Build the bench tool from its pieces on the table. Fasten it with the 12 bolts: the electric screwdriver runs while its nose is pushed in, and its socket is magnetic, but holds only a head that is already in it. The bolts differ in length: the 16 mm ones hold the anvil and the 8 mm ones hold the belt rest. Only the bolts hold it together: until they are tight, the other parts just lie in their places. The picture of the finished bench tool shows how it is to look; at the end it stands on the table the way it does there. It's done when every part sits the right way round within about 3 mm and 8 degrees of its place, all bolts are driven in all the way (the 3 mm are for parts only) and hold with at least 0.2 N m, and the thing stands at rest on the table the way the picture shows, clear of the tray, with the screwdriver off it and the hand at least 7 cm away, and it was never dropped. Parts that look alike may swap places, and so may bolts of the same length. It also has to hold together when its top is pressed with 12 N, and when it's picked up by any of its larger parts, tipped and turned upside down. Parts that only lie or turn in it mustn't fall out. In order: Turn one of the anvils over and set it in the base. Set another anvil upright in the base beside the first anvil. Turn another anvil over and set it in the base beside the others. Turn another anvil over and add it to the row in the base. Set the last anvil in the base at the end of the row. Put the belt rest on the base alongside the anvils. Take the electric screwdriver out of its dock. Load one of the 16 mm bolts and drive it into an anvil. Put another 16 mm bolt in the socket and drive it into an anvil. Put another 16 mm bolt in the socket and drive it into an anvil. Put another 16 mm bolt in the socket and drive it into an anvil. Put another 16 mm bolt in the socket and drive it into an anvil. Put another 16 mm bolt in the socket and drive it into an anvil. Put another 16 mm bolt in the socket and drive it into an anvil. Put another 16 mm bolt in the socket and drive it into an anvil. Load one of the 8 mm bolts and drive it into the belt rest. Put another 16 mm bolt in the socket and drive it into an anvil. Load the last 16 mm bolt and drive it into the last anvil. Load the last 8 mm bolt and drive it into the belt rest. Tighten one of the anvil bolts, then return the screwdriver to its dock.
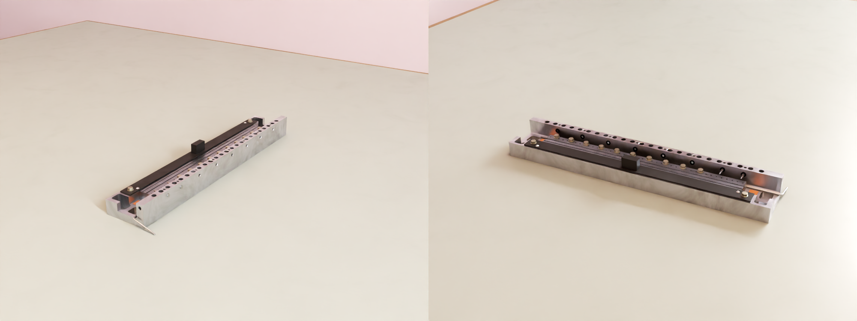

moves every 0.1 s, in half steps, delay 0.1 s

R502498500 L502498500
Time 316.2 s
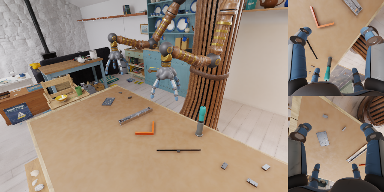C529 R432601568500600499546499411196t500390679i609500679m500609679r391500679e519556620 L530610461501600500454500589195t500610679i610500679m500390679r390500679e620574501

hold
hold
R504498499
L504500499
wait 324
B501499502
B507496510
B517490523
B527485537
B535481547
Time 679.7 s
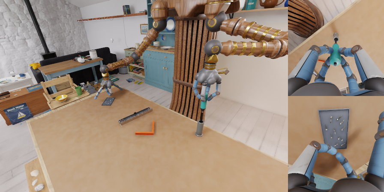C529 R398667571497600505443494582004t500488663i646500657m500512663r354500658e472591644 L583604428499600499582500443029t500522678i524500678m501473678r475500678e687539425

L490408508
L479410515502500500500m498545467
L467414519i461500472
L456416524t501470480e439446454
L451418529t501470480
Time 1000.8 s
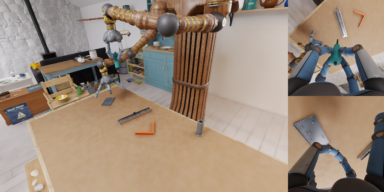C529 R412650544518596479521476405000t500493663i640500662m500507663r359500662e462583643 L446555501499600500582501443029t500524678i523500679m500476678r474500677e531507442

R524482470490550463500e516530480 Lt502469480
R526482470487546460500 Lt502469480
R524484470487544456500 Lt502469480
R524484468484540452500 Lt502469480
R525484466481534449500e516526470 Lt502469480
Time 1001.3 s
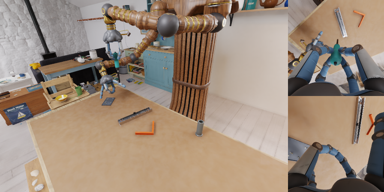C529 R418645535536583457465470412000t500493663i640500662m500507663r359500662e468593638 L446555500499600500582501443029t500524678i523500679m500476678r474500677e531507442

R528484468481528447500 Lt502469480
R528482468478524445500t500501499m500499500 Lt502469480
R528484468474518444500 Lt502469480
R526486468470514445500 Lt502469480
R526486468466510446500e504518452 Lt502469480
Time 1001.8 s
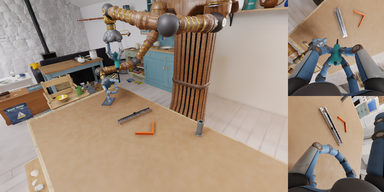C529 R425640525557547433431483430000t500493663i640500662m500507663r359500662e474601629 L446555501499600500582501443029t500524678i523500679m500476678r474500677e531507442

R525488466464506446500 Lt502469480
R531488463463502451500 Lt502469480
R541486452464502455500 Lt502469480
R550484445470502465500 Lt502469480
R553486442484500483500e522520467 Lt502469480
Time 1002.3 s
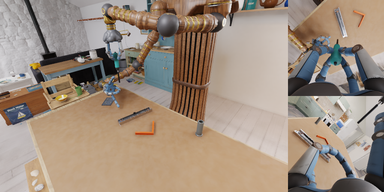C529 R432635516564498423423497437000t500493663i640500662m500507663r359500662e478607614 L446555501499600500582501443029t500524678i523500679m500476678r474500677e531507442

R548486445 Lt502469480
R539488455 Lt502469480
R531492465 Lt502469480
R521494475 Lt502469480
R516496486 Lt502469480
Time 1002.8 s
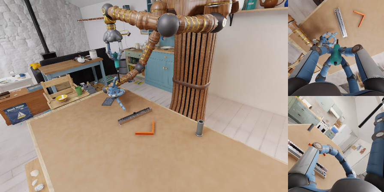C529 R443631502562483424423500437000t500493663i640500662m500507663r359500662e485612609 L446555501499600500582501443029t500524678i523500679m500476678r474500677e531507442

R509498494 Lt502469480
Lt502469480
Lt502469480
Lt502469480
Lt502469480
Lt502469480
Lt502469480
Lt502469480
Lt502469480
Lt502469480
Lt502469480
Lt502469480
Lt502469480r541498470
Lt502469479
Lt502469479
Lt502469479
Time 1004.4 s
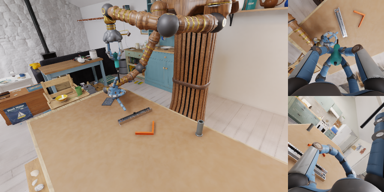C529 R445631499562483424422500437000t500493663i640500662m500507663r359500662e486613608 L446555500499600500582501443029t500524678i523500679m500476678r474500677e531507442

L504498501500498500500t502469479
L504504501500492500500t502469479e497498503
Re490494500 L502514502500486500500t502469479
L502524502500482500500t502469479i460500471e498512502
L502534502500476500500t502469479
L502530500498472502500t502469479
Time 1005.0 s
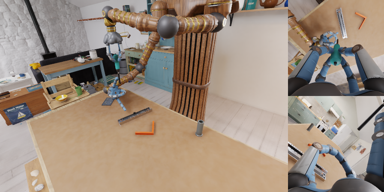C529 R446631499562483424422500437000t500493663i640500662m500507663r359500662e485613608 L446559501500600500587500451029t500524678i523500679m500476678r474500677e531509442

L504540501500470500500t502469480
L502536502500470500500t502469480
Rm500499499 L502532500500474500500t502469479
L502528502500478502500t502469479e500514500
L504524501500482502500t502469479
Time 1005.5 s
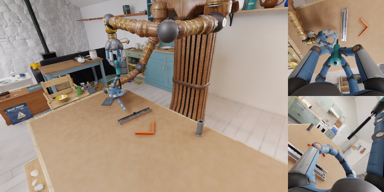C529 R445631499562483424422500437000t500493663i640500662m500507663r359500662e485612608 L446569501500600500597500476029t500524678i523500679m499476678r474500677e531514442

L504516501500488500500t502469480
L504510501500490500500t502469480
L504504501t502469479m500545465
L504502499500496500500t502469479
Lt502469480
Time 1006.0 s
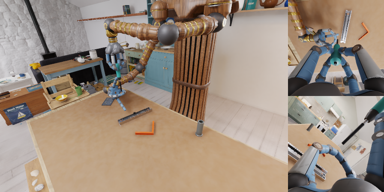C529 R445631499562483424422500437000t500493663i640500662m500507663r359500662e485612608 L446574501499600500599501488029t500524678i523500679m499476678r474500677e531517442

Lt502469480
Lt502469480
Lt502469480
Lt502469480
Lt502469480
Lt502469480
Lt502469480r541498471
Lt502469480
Lt502469480
Lt502469479
Lt502469479
Lt502469480
Lt502469480
Lt502469480
Lt502469480
Lt502469480
Lt502469480
Lt502469480
Lt502469480
Lt502469480
Lt502469480
Lt502469480
Lt502469480
Lt502469480
Lt502469480
Lt502469480
Lt502469480
Lt502469480m501545465
Lt502469480
Lt502469479
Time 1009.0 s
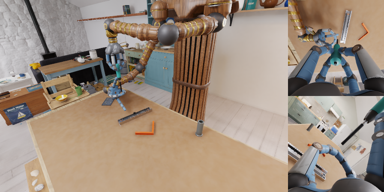C529 R445631499562483424422500437000t500493663i640500662m500507663r359500662e485612608 L446575501500600500599500489029t500524678i523500679m499476678r474500677e531517442

Lt502469479
Lt502469480
Lt502469480
R504496499 Lt502469480
R507492496498500498500 Lt502469479
R509488494493500497500 Lt502469479
R511486494493500497500 Lt502469479
R511486494496500499500 Lt502469480
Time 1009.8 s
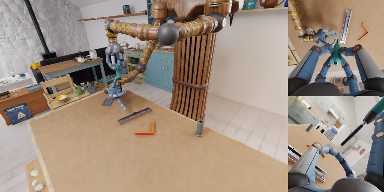C529 R446630499562480424422500437000t500493663i640500662m500507663r359500662e486613608 L446575501500600500599500489029t500524678i523500679m500476678r474500677e531517442

R509488496496500499500 Lt502469480
R506490499 L504496501t502469479
R506490499 Lt502469479
R504488499 Lt502469479
R504490499 Lt502469480
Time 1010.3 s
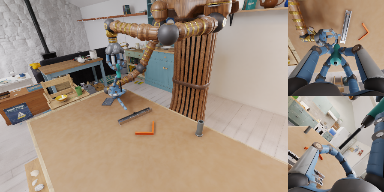C529 R447627498562478425422499437000t500493663i640500662m500507663r359500662e487613607 L446575501500600500599500489029t500524678i523500679m500476678r474500677e531517442

R504490501 Lt502469480
R504492501 Lt502469479
R504492501 Lt502469479m500545465
R502492502 Lt502469479
R502492502m501499499 Lt502469480
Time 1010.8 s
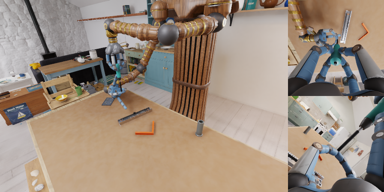C529 R447625498562478425422499437000t500493663i640500662m500507663r359500662e488614607 L446575501500600500599500489029t500524678i523500679m500476678r474500677e531517442

Rt500501499 Lt502469480
Lt502469479
Lt502469479
Lt502469479
Lt502469479
R502498502 Lt502469479
R502502502 Lt502469479
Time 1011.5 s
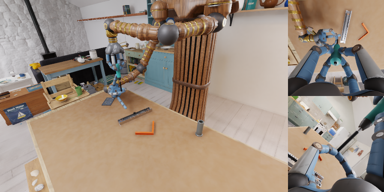C529 R447624498562478425422499437000t500493663i640500662m500508663r359500662e488614607 L446575501500600500599500489029t500524678i523500679m500476678r474500677e531517442

R504506499 Lt502469479
R504508499 Lt502469479
R504508499 Lt502469479
Rm499498499 Lt502469479
Lt502469479
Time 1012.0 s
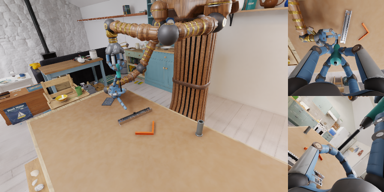C529 R447626498562477425422499437000t500493663i640500662m501508663r359500662e487613607 L446575501500600500599500489029t500524678i523500679m500476678r474500677e531517442

Lt502469480
Lt502469480
Lt502469480
Lt502469479
Lt502469480
Lt502469480
Lt502469480
Lt502469480r540497472
Lt502469480
Lt502469480
Lt502469480
Lt502469480
Lt502469480
Rt500501499 Lt502469480
Lt502469480
Lt502469480
Lt502469480
